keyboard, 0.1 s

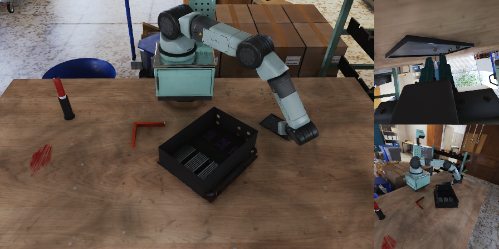R 398 860 941, -3 58 81, -100 0 -4, 12. Camera 897, 0 67 74, 100 0 0

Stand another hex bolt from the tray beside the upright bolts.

> f3 x1
